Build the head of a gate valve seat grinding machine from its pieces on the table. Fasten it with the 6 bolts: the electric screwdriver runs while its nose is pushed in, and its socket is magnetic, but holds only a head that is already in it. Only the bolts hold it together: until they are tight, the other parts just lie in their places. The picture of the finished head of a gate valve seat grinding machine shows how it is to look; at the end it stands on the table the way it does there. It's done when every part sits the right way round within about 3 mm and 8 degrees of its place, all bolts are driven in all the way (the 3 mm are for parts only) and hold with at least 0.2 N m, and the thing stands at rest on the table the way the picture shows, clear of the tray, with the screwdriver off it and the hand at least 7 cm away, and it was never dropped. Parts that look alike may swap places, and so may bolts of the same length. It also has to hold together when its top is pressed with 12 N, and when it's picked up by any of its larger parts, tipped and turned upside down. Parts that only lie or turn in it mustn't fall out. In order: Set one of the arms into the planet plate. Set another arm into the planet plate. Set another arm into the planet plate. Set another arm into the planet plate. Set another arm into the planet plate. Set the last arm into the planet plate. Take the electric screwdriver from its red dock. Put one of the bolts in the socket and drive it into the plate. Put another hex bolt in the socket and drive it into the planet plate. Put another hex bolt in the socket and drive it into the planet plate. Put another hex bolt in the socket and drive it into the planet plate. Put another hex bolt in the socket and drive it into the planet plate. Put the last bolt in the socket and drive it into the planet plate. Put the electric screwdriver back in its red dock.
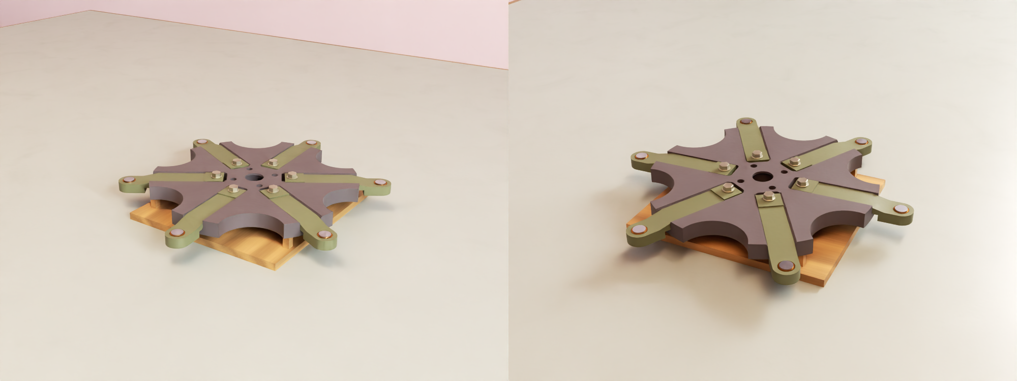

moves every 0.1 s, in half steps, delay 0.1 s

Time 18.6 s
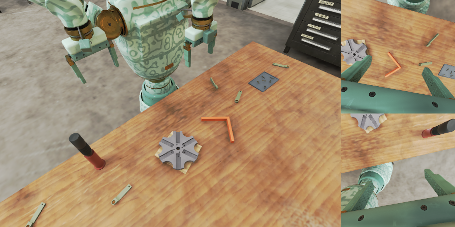C552 R435592366500600500422500437110e375529407 L520606396500600500577500563110e570551449

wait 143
R498496501 L498496501e495488504
R500486503e501482504 L498484501e485452514
R500472503e503460508 L500472503e476426521
R497466502e506450508 L498466504e475428519
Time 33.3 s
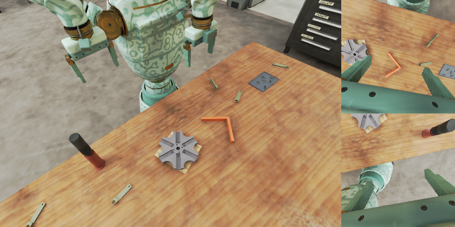C552 R435591366500600500422500437110e375528407 L520605396500600500577500563110e568547450

R498476501e506462505 L500476503e481450512
R503490498 L503490498
hold
hold
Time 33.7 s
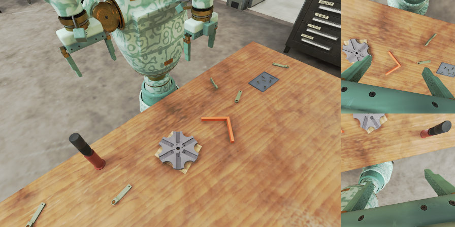C552 R434586366500600500422500437110e377520408 L520600396500600500577500563110e564536453

hold
hold
hold
hold
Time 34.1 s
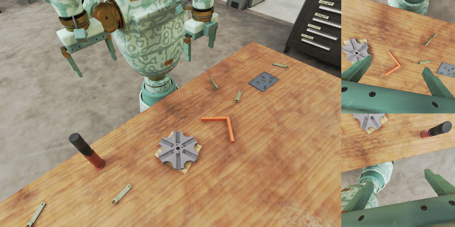C552 R435586366500600500422500437110e377520408 L520600396500600500577500563110e564536453

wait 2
R498500501
hold
R499500498
R496504495500500497500
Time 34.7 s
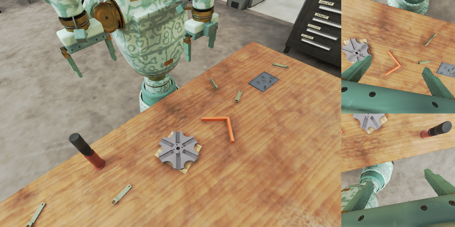C552 R435586366500600500422500437110e376520408 L520600396500600500577500563110e565536453

R493510490502500493500
R489516486503498490500e471534482
R487522480503498490500e463550475
R487532477506498488500e463562468
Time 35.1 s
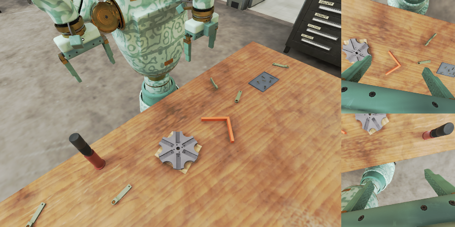C552 R433589363506600502423506436110e373524406 L520600396500600500577500563110e565536453

R491542474506496485500e464572462
R497552472506492485500e466584455
R507562472508488487500e475594447
R519572475508486487500e486602438
